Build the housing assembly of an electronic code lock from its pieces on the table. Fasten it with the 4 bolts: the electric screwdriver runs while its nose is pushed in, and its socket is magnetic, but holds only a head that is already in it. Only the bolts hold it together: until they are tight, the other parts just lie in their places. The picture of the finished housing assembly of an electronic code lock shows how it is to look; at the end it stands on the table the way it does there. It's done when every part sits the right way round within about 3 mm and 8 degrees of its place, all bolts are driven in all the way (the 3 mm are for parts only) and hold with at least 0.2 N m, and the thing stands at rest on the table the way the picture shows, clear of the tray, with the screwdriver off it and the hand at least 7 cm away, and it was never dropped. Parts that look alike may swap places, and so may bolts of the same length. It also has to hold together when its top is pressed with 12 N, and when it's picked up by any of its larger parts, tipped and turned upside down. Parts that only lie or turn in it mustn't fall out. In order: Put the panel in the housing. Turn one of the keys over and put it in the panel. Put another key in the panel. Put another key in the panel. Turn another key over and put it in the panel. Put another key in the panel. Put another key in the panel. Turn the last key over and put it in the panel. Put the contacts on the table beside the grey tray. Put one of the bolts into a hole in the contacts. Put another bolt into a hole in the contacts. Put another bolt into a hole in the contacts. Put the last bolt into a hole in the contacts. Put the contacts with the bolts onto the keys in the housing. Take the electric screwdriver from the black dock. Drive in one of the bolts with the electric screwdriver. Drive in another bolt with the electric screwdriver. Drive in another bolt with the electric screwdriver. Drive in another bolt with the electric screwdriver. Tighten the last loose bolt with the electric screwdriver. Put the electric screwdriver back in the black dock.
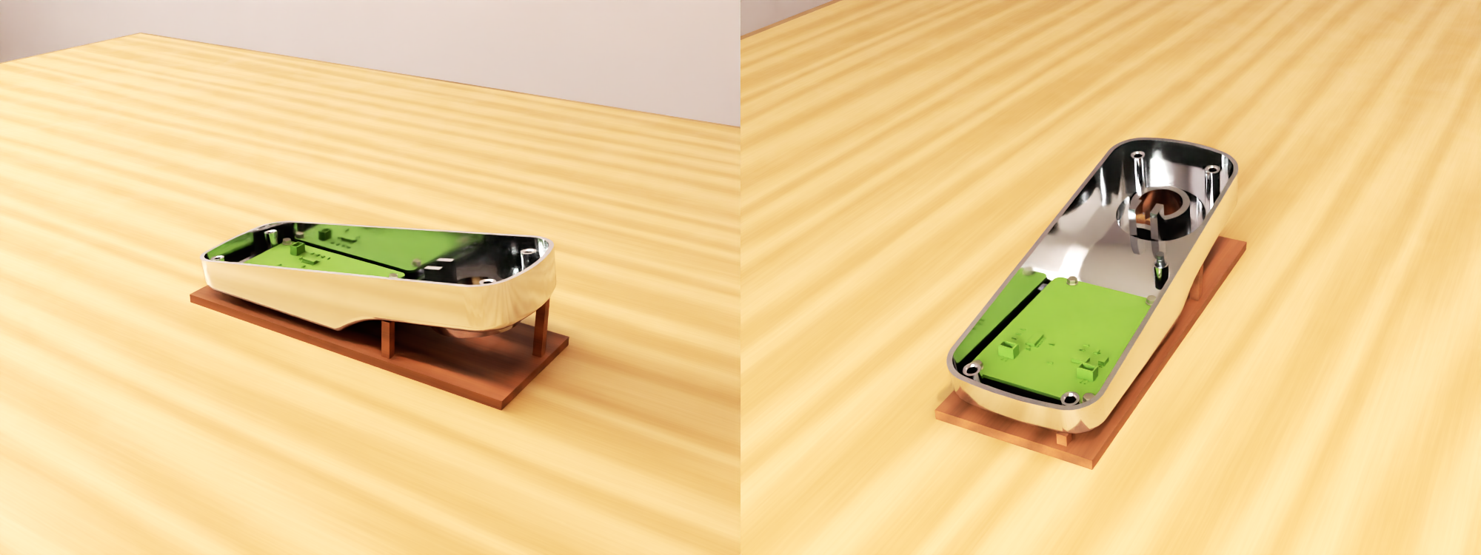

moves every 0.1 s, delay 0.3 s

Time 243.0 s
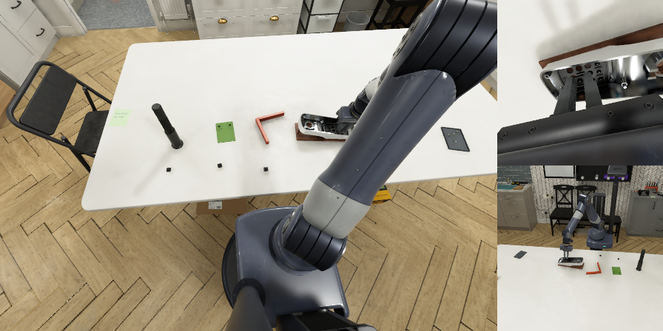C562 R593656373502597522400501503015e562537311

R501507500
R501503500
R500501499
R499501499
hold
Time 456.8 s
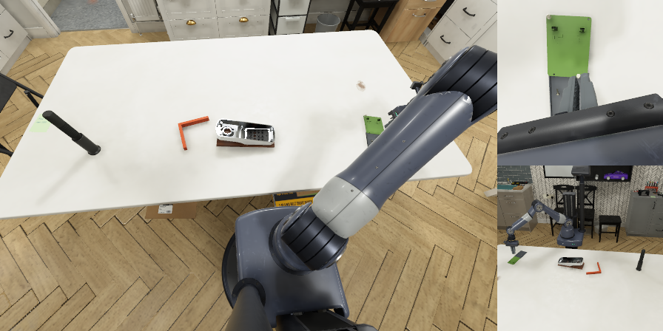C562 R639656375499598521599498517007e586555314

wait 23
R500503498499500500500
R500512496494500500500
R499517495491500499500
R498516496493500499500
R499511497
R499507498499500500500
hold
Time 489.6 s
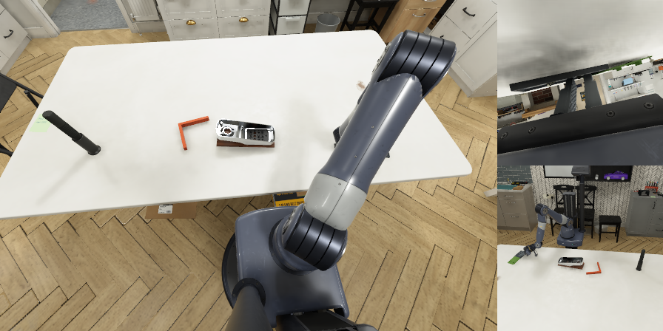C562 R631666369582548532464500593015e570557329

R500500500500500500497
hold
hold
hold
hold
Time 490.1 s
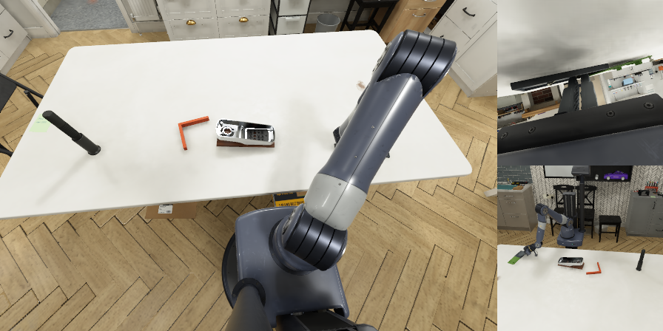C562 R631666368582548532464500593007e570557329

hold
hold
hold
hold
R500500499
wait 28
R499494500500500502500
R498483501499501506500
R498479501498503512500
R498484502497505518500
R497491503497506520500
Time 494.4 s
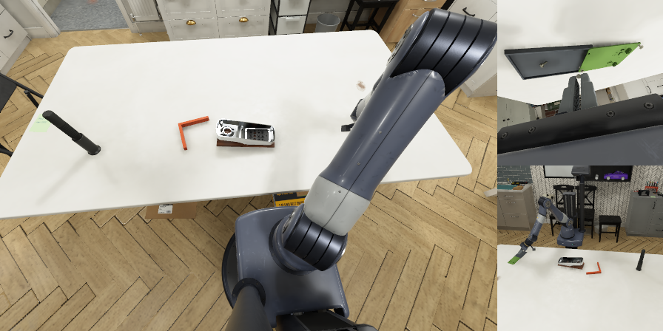C562 R629657371564574522473494596006e566544318

R495496504495507520500
R494495506492510527500
R491496508490512531500
R491501507492509526500
R494506504495506517500
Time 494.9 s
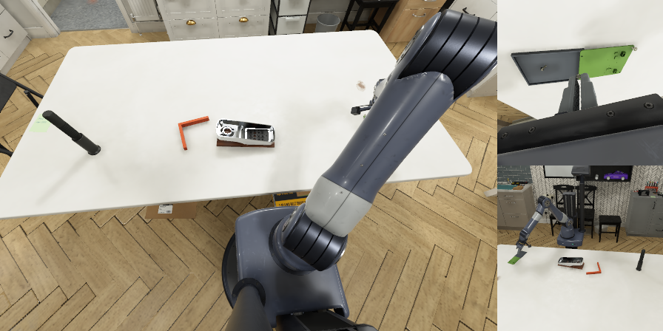C562 R628655373538592510487495599006e569544316

R498505500497503508500
R499501499
hold
hold
hold
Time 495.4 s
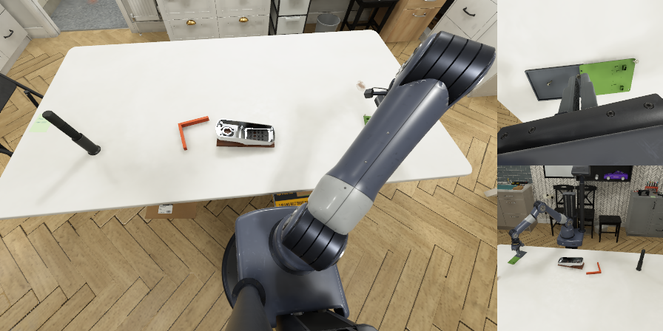C562 R625656376505600497500503600006e577553321

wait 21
R503506500501500497500
R507516500501500492500
R506518500501500491500
R503514499501500494500
R502508498
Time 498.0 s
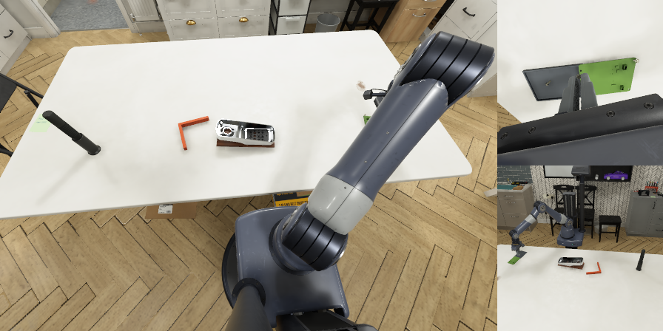C562 R626658376509600497500503600006e577554322

R500503498500500499500
R500501499
hold
R500500500500501502500
R499500500500501505500
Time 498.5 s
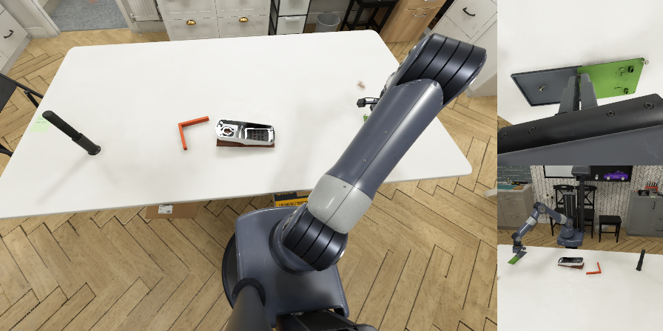C562 R627664376516599498500502600006e577555323

R500500500500500509500
R500501499500500513500
R501501499500500515500
R501501500501500515500
R500501500501500511500
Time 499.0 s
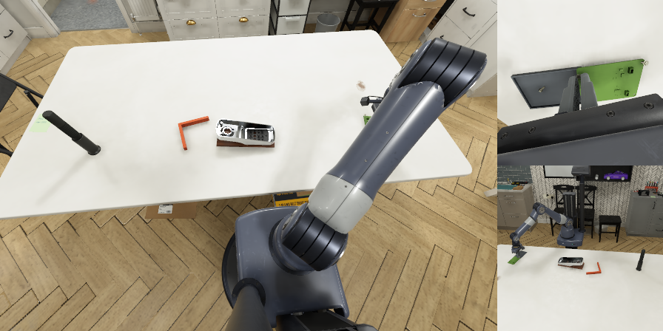C562 R628664376507600498501502600006e579557323

R500501499500500507500
R500500499500500504500
R500500500
hold
hold
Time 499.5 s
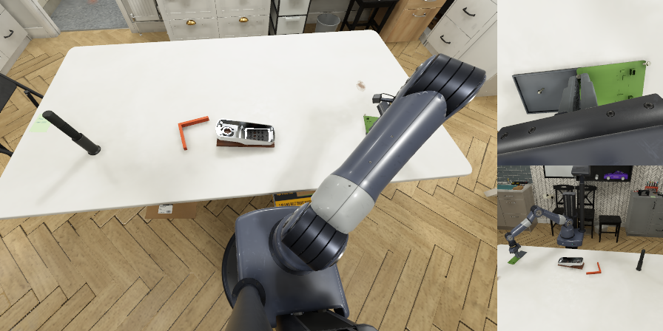C562 R628665376486599498500502600006e586564324

hold
hold
hold
hold
hold
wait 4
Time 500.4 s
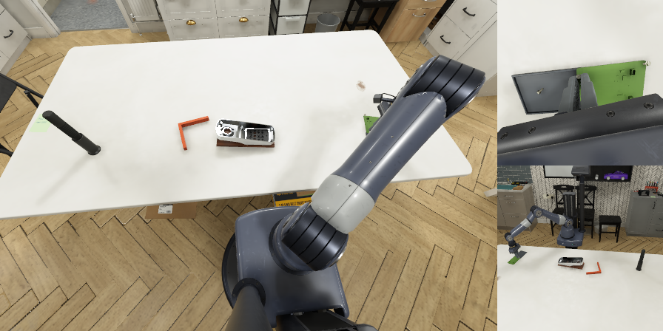C562 R628665376485599498500502600006e587565324

hold
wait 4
R499499499500500500506
hold
hold
hold
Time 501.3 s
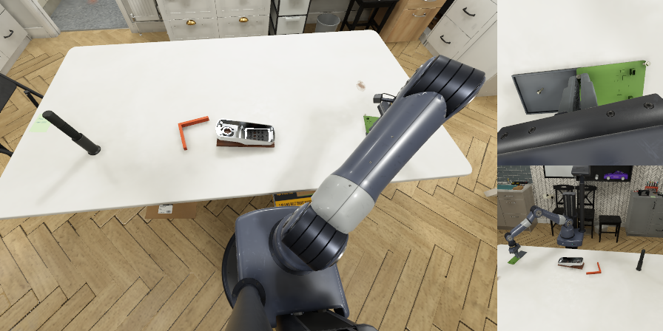C562 R628665376485599498500502600006e587565324

R500498499
R500492500
R500485500
R500480500
R500480499
R500487499
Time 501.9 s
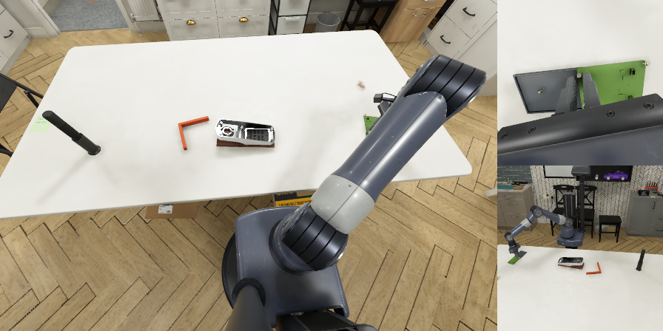C562 R628664376485599498500502600012e587564323

R499495499
hold
hold
hold
hold
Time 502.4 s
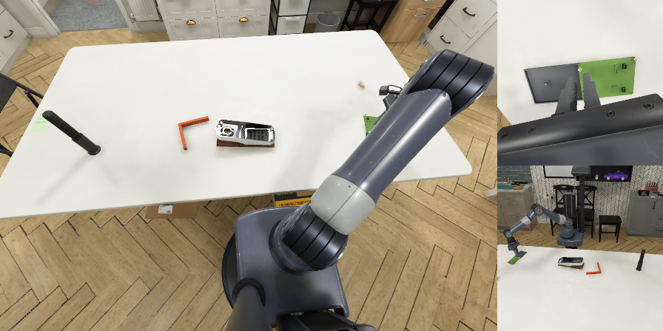C562 R628657376485599498500502600012e585561322

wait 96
R500499499500504500500
R500499497501513501500
R499499495502524502504
R500499494502534504500
R500498494501540506500
R500498493501542507500
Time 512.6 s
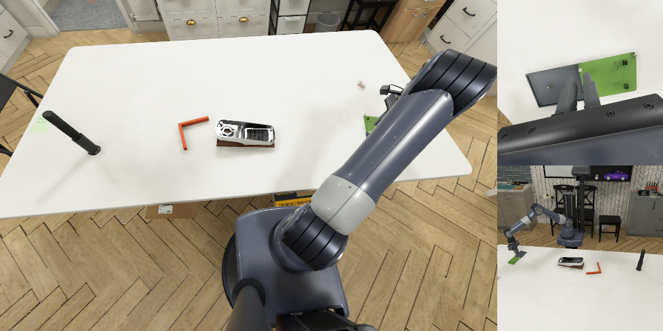C562 R628657375484599501514501599013e585560321

R499498492501543509500
R500498492500542511500
R500498493499543513500
R499498493499542514500
R499498492498541515505
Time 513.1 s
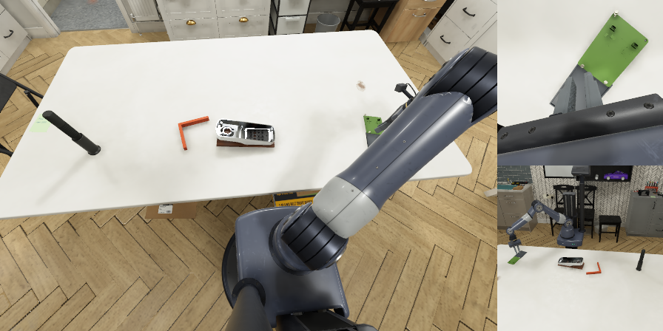C562 R628656372478596519579506561016e587556314

R500498493498540517500
R500498493498539519500
R500499493497539520500
R501499493496538522500
R500498493496537523500
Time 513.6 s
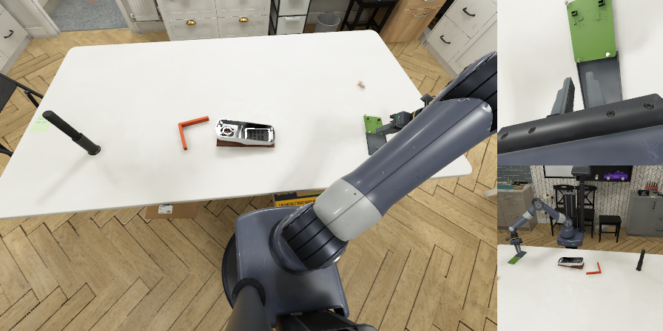C562 R628656368472589537593534488021e590553308

R500498493496536524500
R500498493496535525500
R500499492495534527504
R500498493495533529500
R500498493494531530500
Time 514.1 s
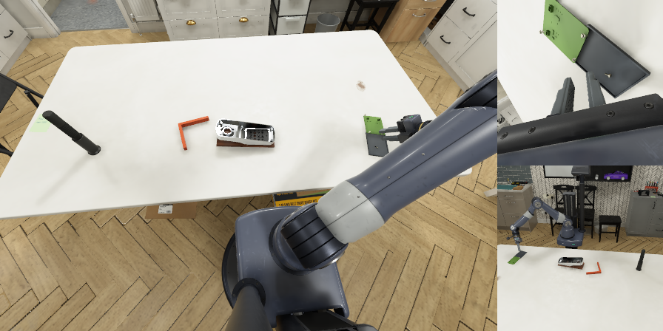C562 R629655364467578553541562433021e593553302

R499498493494530532500
R499499493494529532500
R500499493493528533500
R500498493493526534500
R501499494493524534500
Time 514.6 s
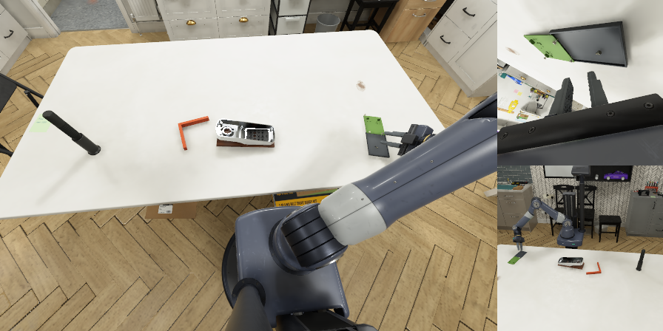C562 R629655360463564567459554426025e598555297

R500503495494520530500
R499511496496513520500
R499515498498507510500
R499509499499503504500
hold
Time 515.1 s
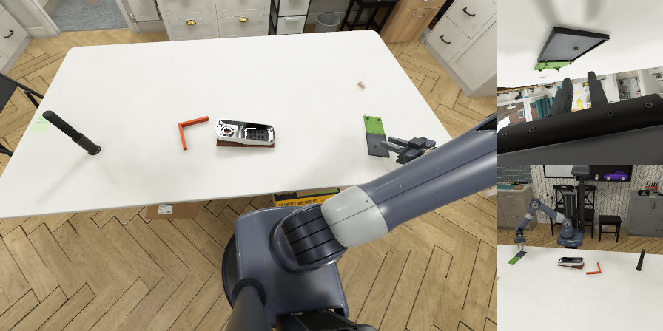C562 R629656357461550578412506452025e603559294

hold
hold
R499500500
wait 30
R500499500500500500497
R500505501500501500508
R499513504500503500497
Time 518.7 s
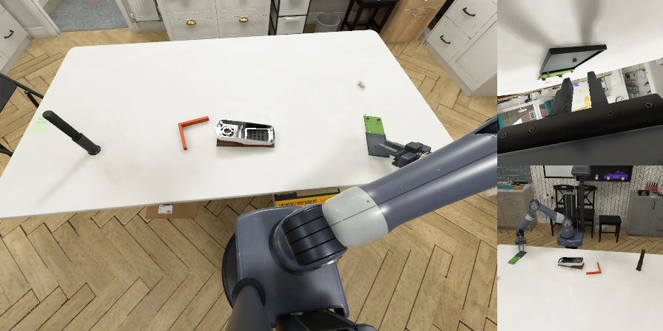C562 R629659357462548579410500456025e605562294

R498515505500503501500
R497513504500502500500
R498508502500501500497
R498503501500500500500
R499500500500500500497
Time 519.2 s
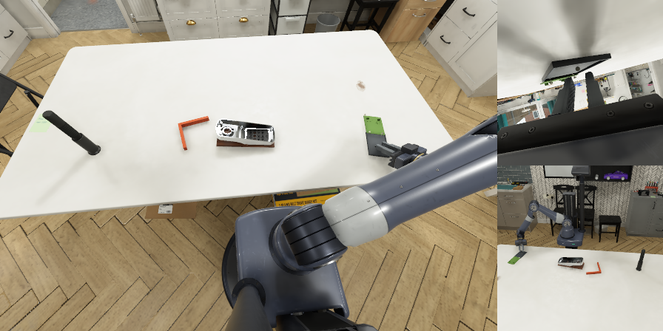C562 R629664358463548580409499459019e607565295

hold
R500499500500500500497
R500499500
R499499499500500500497
hold
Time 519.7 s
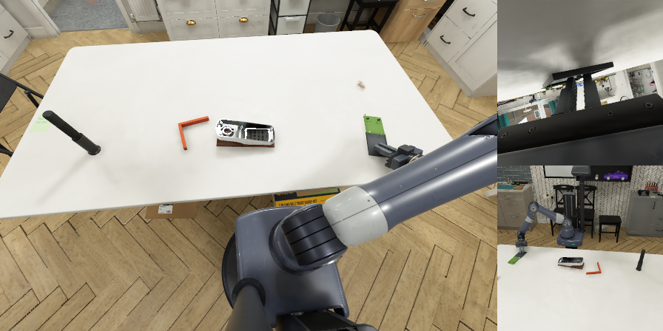C562 R629666359464548580409500459013e607566296

hold
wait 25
R499498500
R499490500497500498500
R499482500493500496500
R499483500482500492500
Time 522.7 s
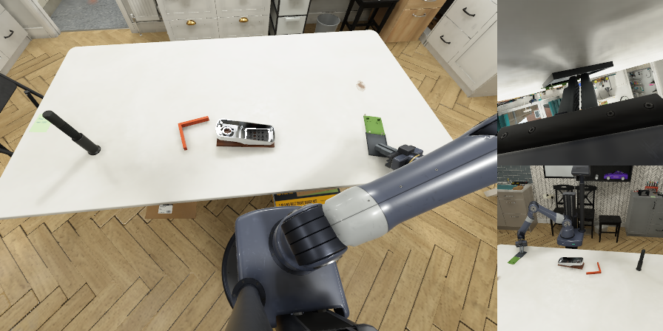C562 R629666359464548580409499459007e607566296

R498488499472499488500
R498490500469499486500
R500491500470500486500
R501493500477501489500
R501495500484500492500
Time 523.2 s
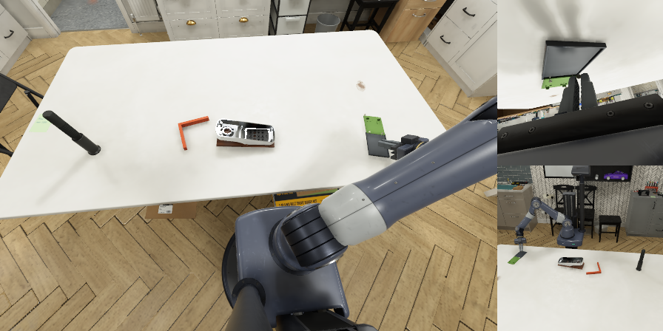C562 R628659359470570565409499459007e596553297

R500497499491500496500
hold
hold
hold
hold
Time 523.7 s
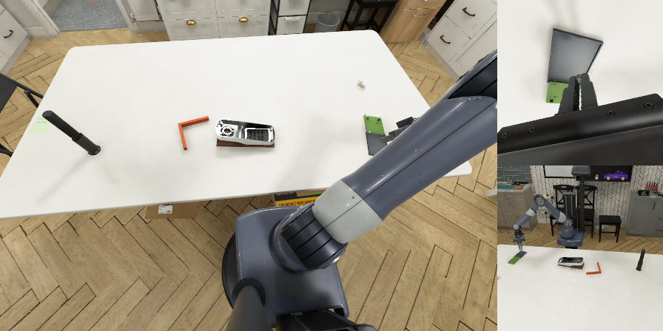C562 R629656359485593534409500460007e585546303

hold
B500494500
B500483500
B500471500
B500460500
B500450499
B500442499
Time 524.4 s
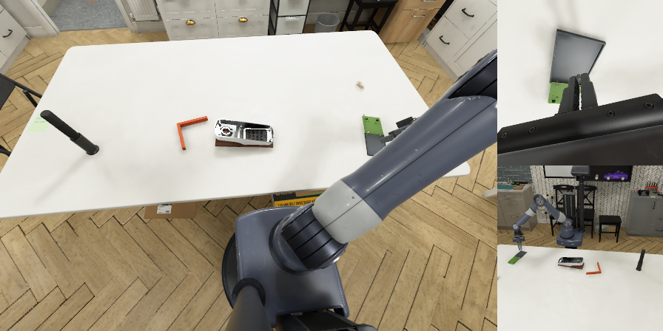C562 R626656360485593533409500459007e584546304

B500438500
B499438500
B499438500
B500442500
B500447500
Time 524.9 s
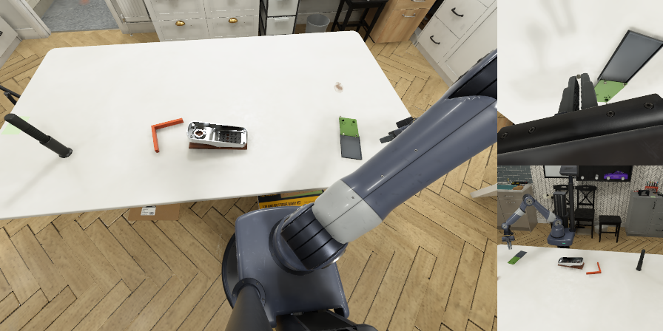C562 R630658360485593534408500460007e586548304

B500457499
B500468499
B500479500
B500491500
hold
